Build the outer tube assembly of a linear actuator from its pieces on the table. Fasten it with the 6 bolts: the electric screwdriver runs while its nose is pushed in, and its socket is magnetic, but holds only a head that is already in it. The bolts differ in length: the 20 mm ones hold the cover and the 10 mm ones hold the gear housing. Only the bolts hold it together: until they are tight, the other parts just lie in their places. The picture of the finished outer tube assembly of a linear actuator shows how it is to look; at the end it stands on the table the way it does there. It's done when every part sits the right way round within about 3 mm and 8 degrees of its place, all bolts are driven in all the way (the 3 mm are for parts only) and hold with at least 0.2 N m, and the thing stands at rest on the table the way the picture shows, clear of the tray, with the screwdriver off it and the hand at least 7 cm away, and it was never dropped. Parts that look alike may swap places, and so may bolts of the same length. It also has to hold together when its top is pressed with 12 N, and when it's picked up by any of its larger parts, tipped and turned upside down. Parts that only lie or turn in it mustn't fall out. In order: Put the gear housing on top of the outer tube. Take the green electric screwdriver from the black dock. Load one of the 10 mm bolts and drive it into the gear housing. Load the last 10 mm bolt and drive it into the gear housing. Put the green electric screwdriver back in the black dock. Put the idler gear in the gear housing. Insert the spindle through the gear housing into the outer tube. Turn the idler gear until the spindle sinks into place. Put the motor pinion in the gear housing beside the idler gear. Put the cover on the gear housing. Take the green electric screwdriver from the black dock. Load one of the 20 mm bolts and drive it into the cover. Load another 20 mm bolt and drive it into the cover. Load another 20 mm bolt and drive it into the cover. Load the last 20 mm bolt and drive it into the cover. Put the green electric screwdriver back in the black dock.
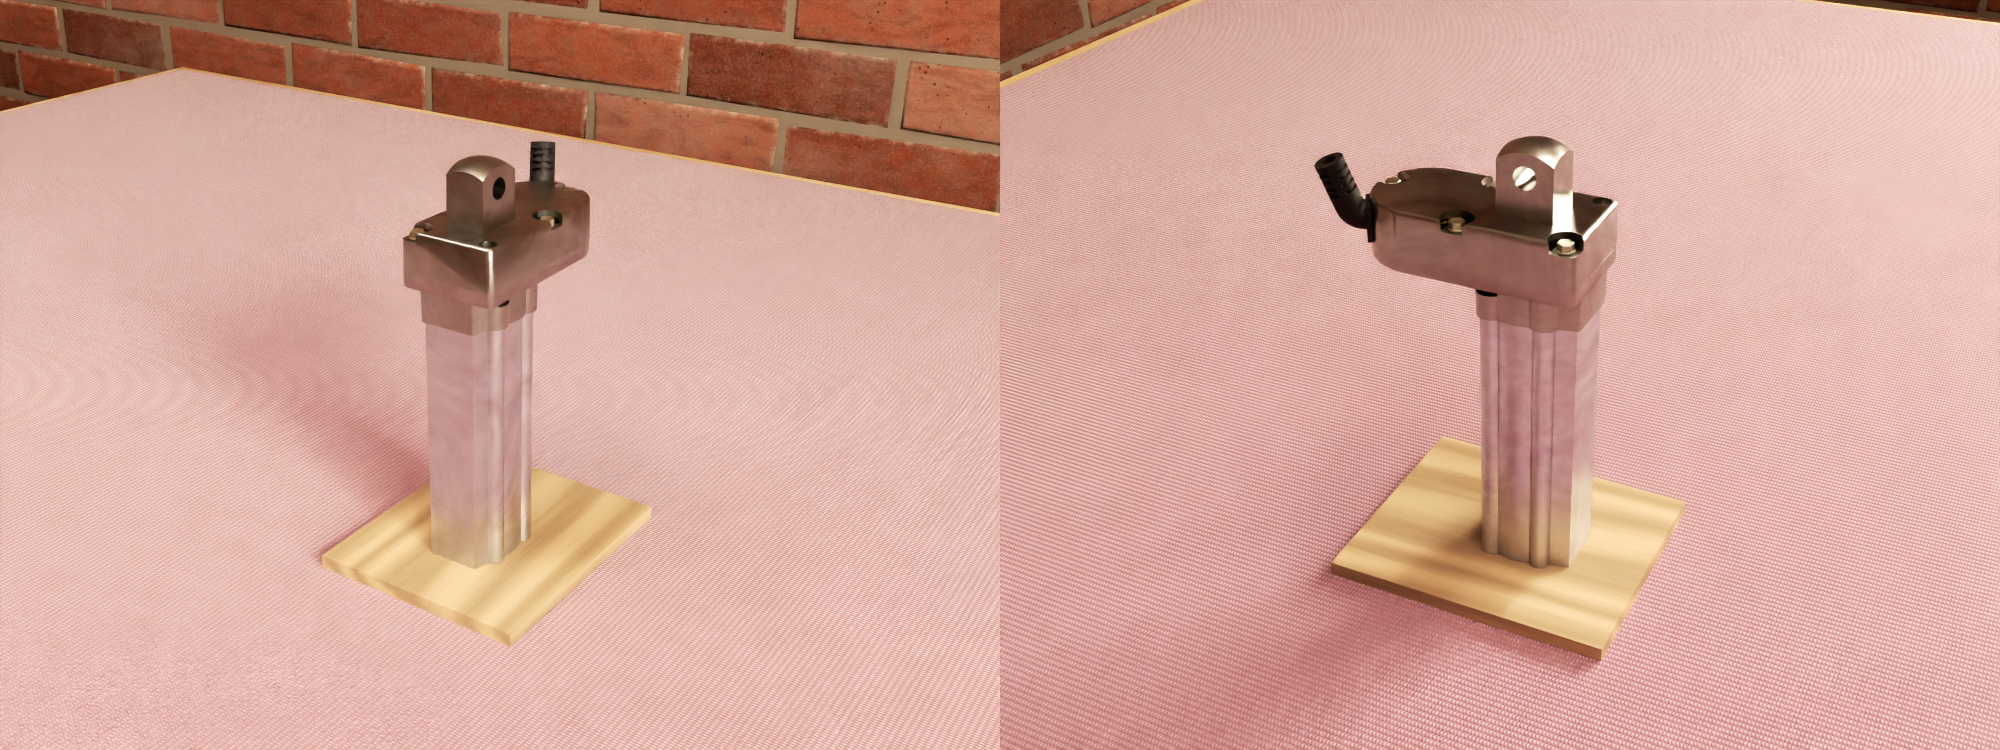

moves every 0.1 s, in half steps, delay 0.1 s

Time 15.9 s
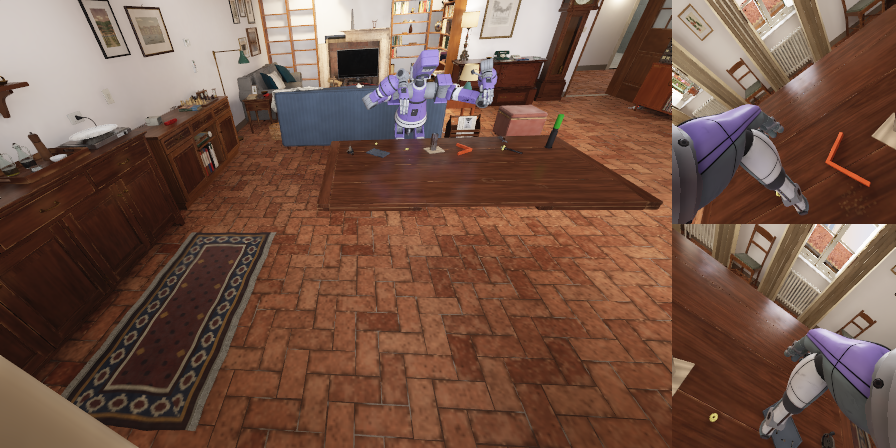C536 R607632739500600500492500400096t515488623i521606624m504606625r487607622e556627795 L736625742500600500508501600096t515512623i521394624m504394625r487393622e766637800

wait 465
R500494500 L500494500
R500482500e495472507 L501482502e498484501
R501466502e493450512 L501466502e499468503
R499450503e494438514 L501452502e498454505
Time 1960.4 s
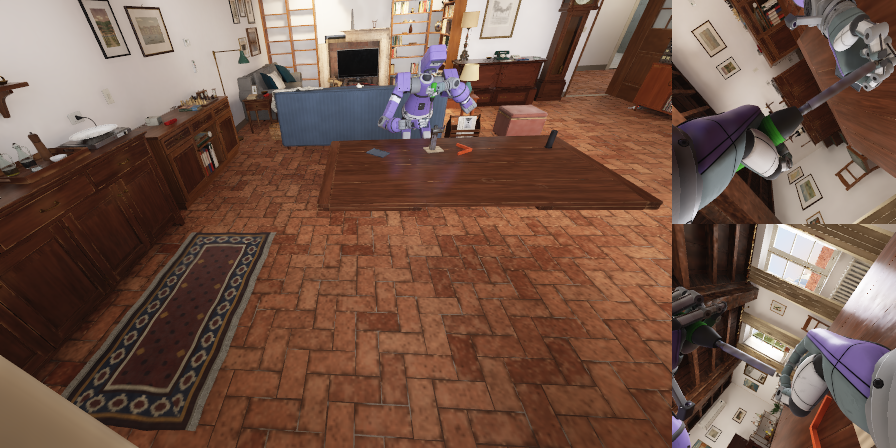C536 R658654756595475481479491403000t518541606i519553607m507545563r490543557e595687857 L649612743455511412588492454000t514461623i518453624m507460576r490461573e742647803

hold
hold
hold
hold
hold
R500500500
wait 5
R500498500
hold
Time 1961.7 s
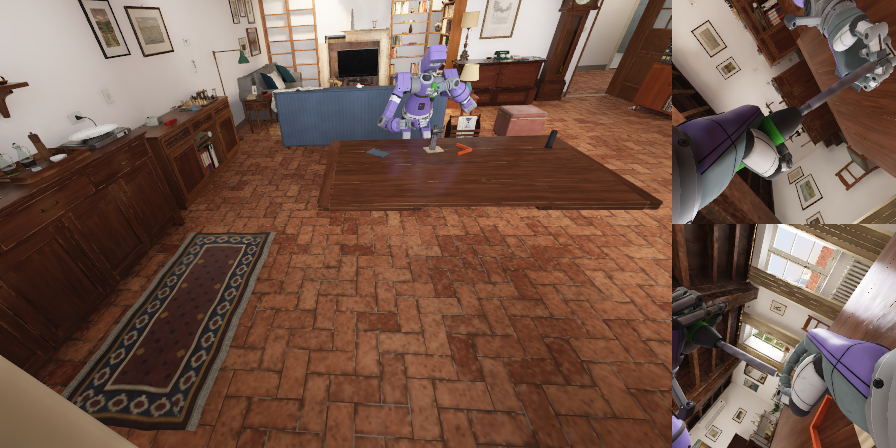C536 R658654757595475481479491403000t518541606i519553607m507545563r490543557e594687857 L649612743455511412588492454000t514461623i518453624m507460576r490461573e742647803

R500498500
R500498500
hold
R501498502
hold
R500498500
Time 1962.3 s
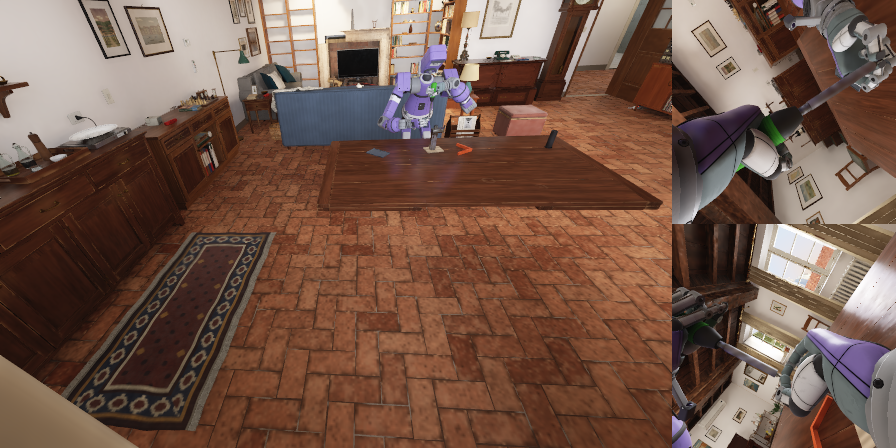C536 R658653757595475481479491403000t518541606i519553607m507545563r490543557e594687857 L649612743455511412588492454000t514461623i518453624m507460576r490461573e742647803

hold
hold
R500502500
R500504500
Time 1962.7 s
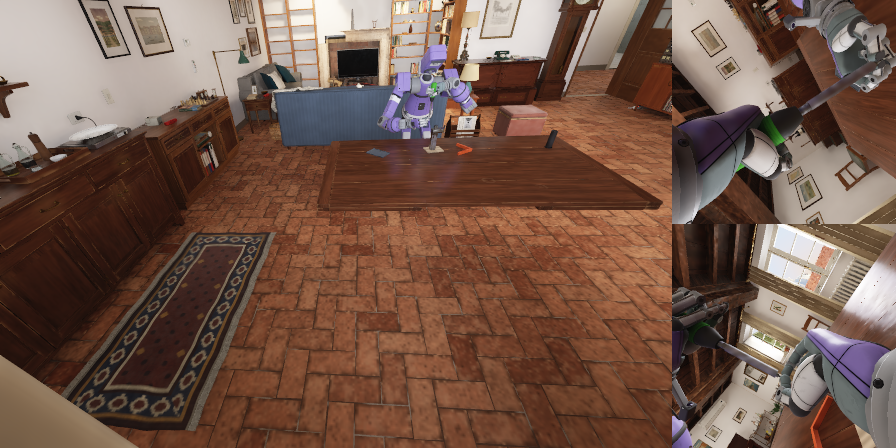C536 R658653757595475481479491403000t518541606i519553607m507545563r490543557e594686857 L649612743455511412588492454000t514461623i518453624m507460576r490461573e742647803

R500508500
R500512500
R501516502
R501514502
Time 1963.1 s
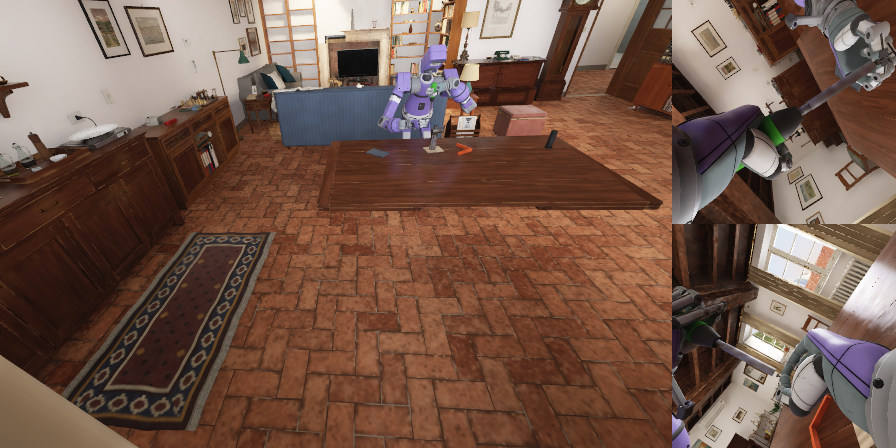C536 R658654756595475481479491403000t518541606i519553607m507545563r490543557e595687857 L649612743455511412588492454000t514461623i518453624m507460576r490461573e742647803

R500508500
R500504500
hold
hold
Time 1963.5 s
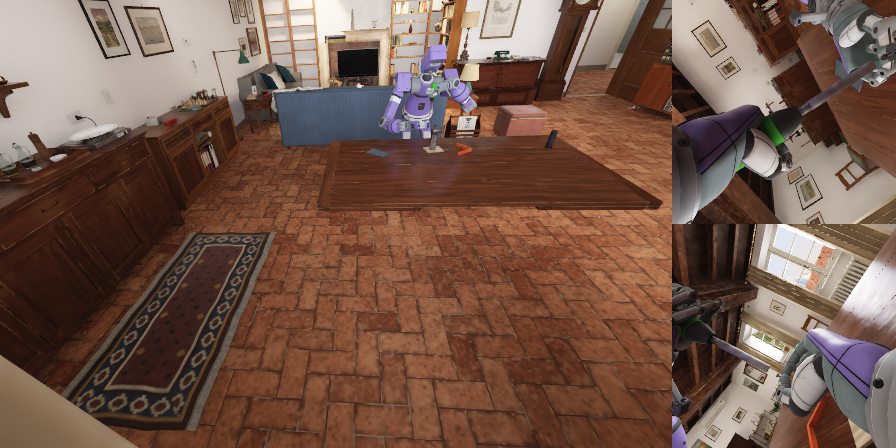C536 R658657757595475482479491403000t518541606i519553607m507545563r490543557e597689858 L649612743455511412588492454000t514461623i518453624m507460576r490461573e742647803

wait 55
Rt501503498
hold
hold
hold
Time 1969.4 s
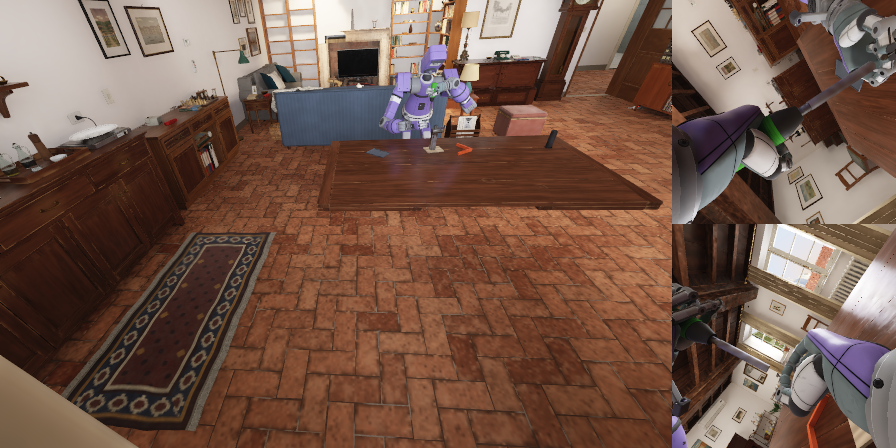C536 R658657757595475481479491403000t518541606i519553607m507545563r490543557e597689858 L649612743455511412588492454000t514461623i518453624m507460576r490461573e742647803

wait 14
Lt508475489
hold
hold
Li505525486
hold
hold
hold
hold
hold
hold
hold
R500498500501498497500
R500492500503496496500
R499488498504494494500
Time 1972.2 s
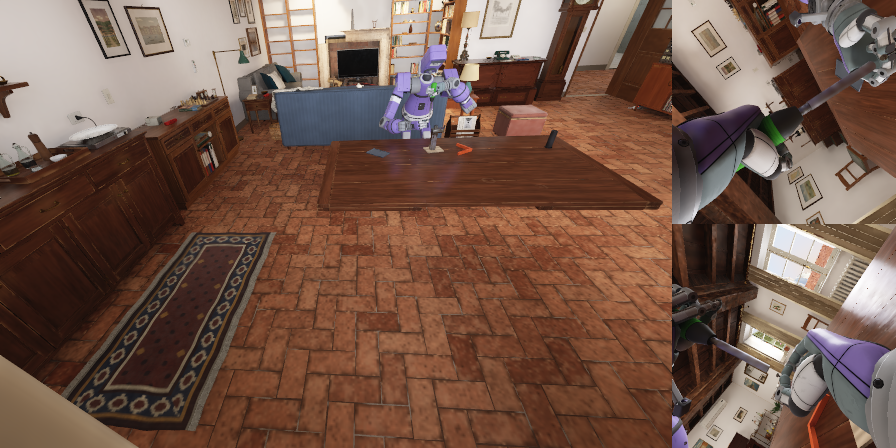C536 R658656757595474482480492402000t518541606i519553607m507545563r490543557e597689858 L649612743455511412588492454000t514461623i518453624m507460576r490461573e742647803

R500488500505492493500
R500490500504494496500
R500492500
R498494501
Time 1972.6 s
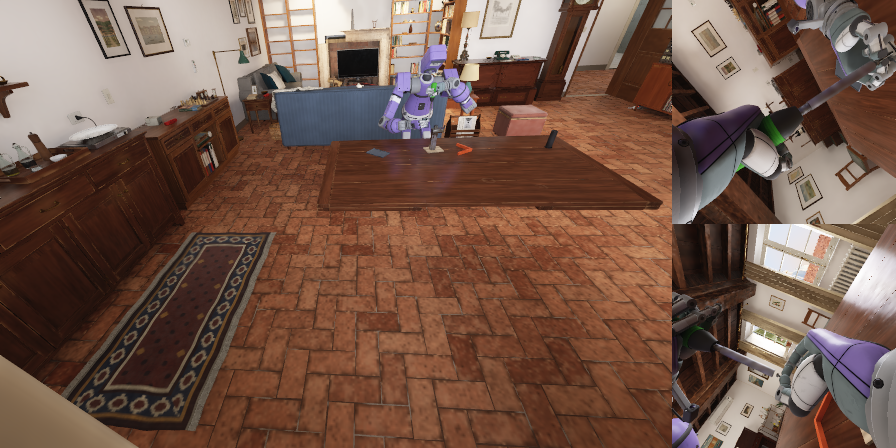C536 R658654756595471485484496401000t518541606i519553607m507545563r490543557e596687857 L649612743455511412588492454000t514461623i518453624m507460576r490461573e742647803

hold
R500498500
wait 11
R501498502
hold
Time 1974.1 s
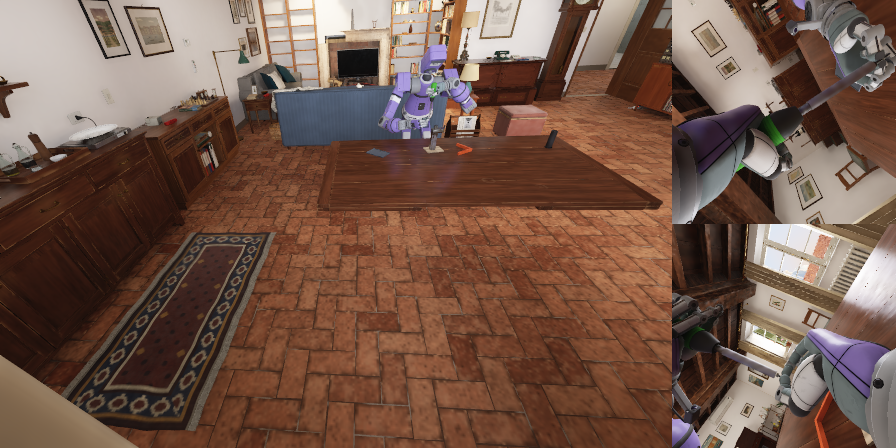C536 R658653756595471485484496401000t518541606i519553607m507545563r490543557e595687856 L649612743455511412588492454000t514461623i518453624m507460576r490461573e742647803

R500498500
R500498500
R500498500
R500498500500494500500
R499498498500484500500
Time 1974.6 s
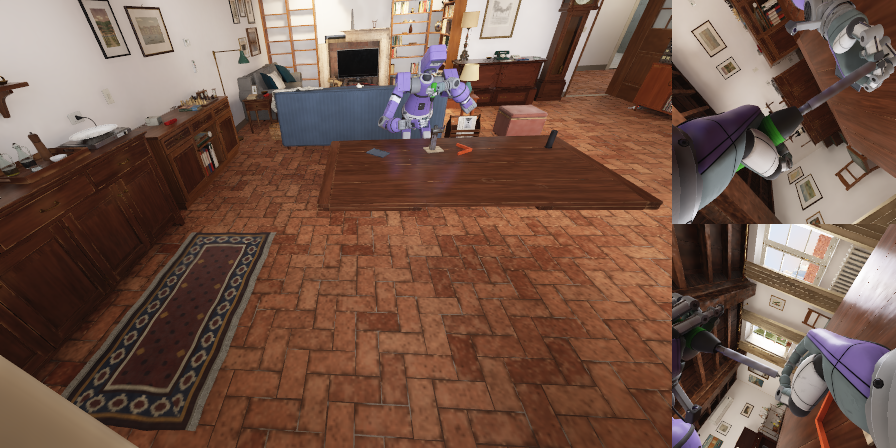C536 R658653757595471485484496401000t518541606i519553607m507545563r490543557e595687856 L649612743455511412588492454000t514461623i518453624m507460576r490461573e742647803

R501498497500474500500
R501498497500472500500
hold
R499498503500510500500
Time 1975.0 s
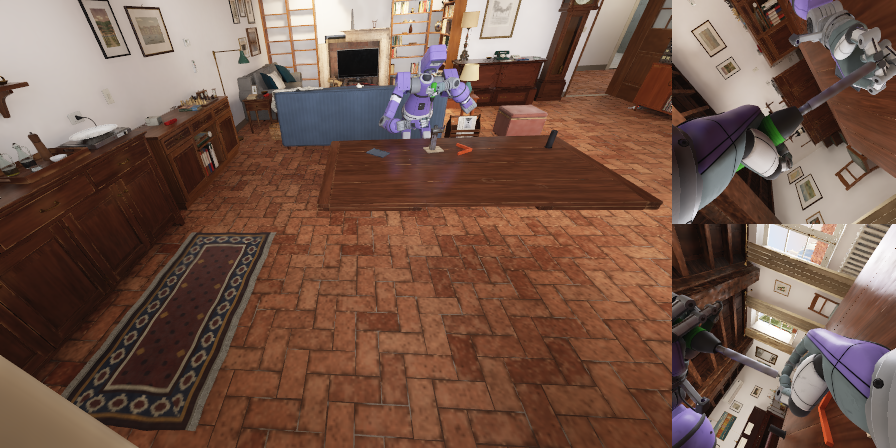C536 R658653757596471498497496400000t518541606i519553607m507544563r490543557e596685852 L649612743455511412588492454000t514461623i518453624m507460576r490461573e742647803

R500500504500530500500
R500500504500536500500
R501500502500538500500t500504498
R501500502500538500500
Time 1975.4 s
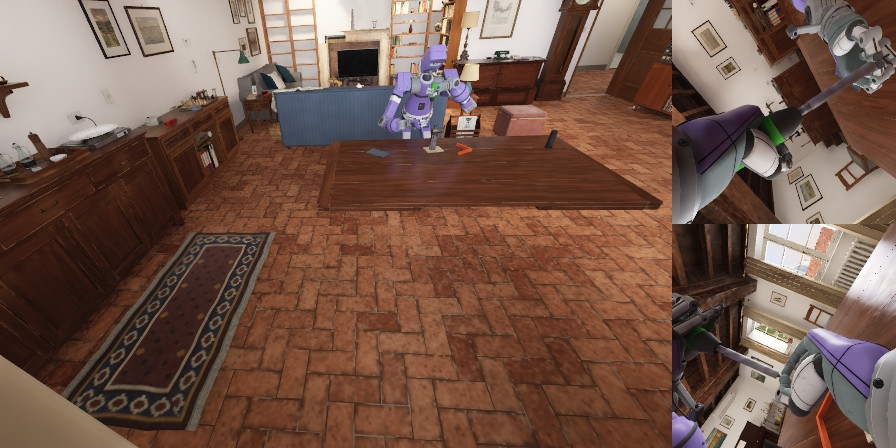C536 R658653757595471486484496401000t518541606i519553607m507544563r490543557e595687856 L649612744454511412588492454000t514461623i518453624m507460576r490461573e742647803

R502498504499526498500
R501498502499500498500
R501500497500480500500
R499502498501472502500 Lt508474488
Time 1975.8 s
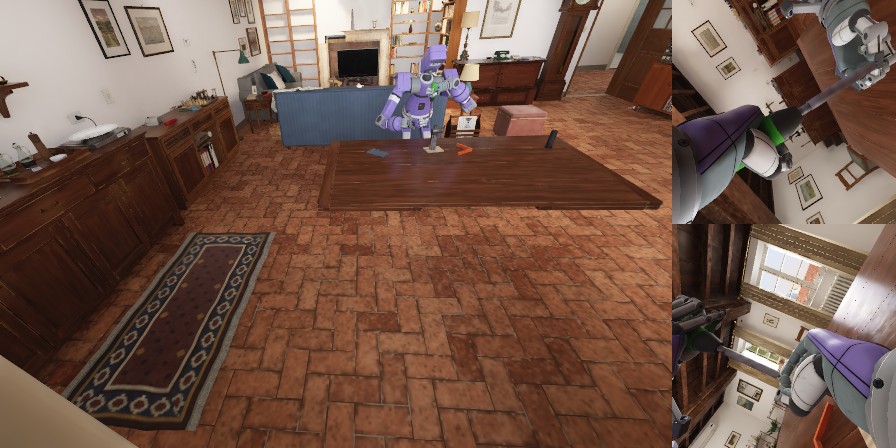C536 R658652756591471469467496406000t518541606i519553607m507544563r490543557e591686858 L649612744454511412588492454000t514461623i518453624m507460576r490461573e742647803

R497498499500476500500
R498498501500486500500
R500500500500496500500
R500504500
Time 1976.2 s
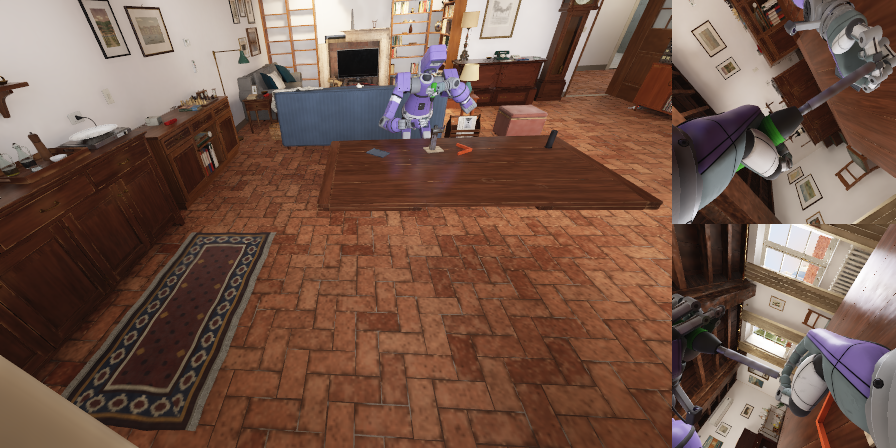C536 R658652757595471486484496401000t518541606i519553607m507544563r490543557e596688856 L649612743455511412588492454000t514461623i518453624m507460576r490461573e742647803

R500506500
R500508500
R500512500
R501518502
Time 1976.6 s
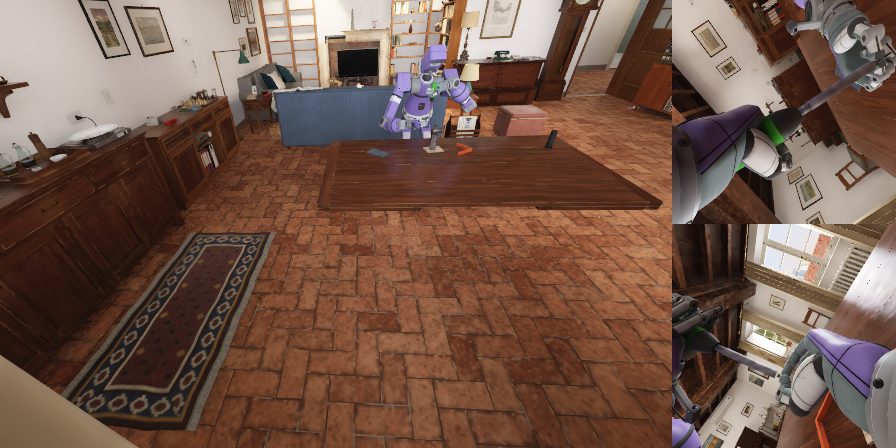C536 R658653757595471486484496401000t518541606i519553607m507544563r490543557e597688857 L649612743455511412588492454000t514461623i518453624m507460576r490461573e742647803

R499516503
R498508501
hold
hold
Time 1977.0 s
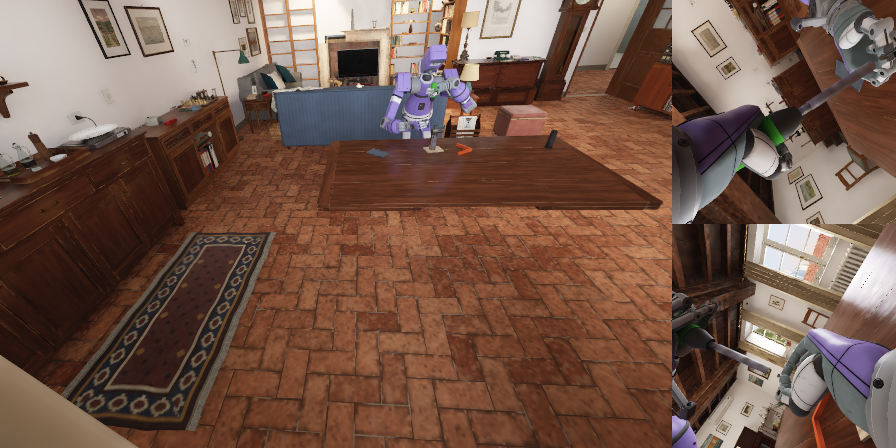C536 R658656757595471486484496401000t518541606i519553607m507544563r490543557e599690858 L649612743455511412588492454000t514461623i518453624m507460576r490461573e742647803

hold
hold
hold
hold
hold
hold
hold
hold
hold
hold
hold
hold
hold
hold
hold
hold
hold
hold
hold
hold
hold
hold
Lt509474488
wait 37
Rt501504497
hold
Ri500498499
hold
Lt508474488
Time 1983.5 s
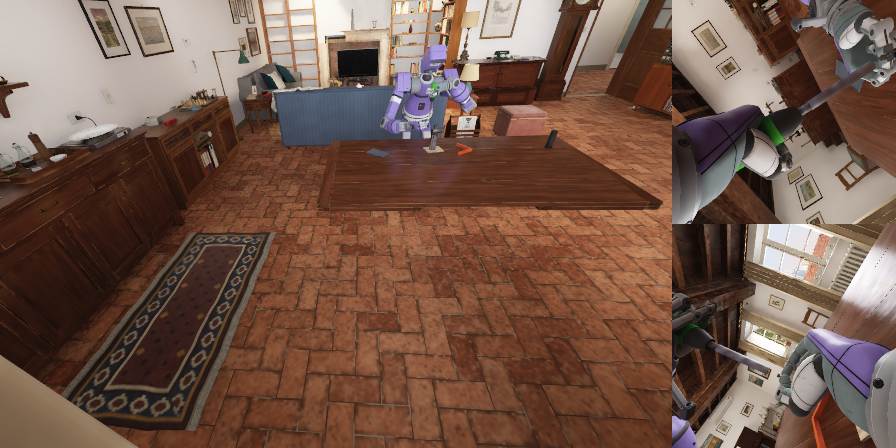C536 R658656757595471486484496401000t518541606i519553607m507544563r490543557e599690858 L649612743455511412588492454000t514461623i518453624m507460576r490461573e742647803

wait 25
L500492500502500499500
L500480500
L500464500
L500450500
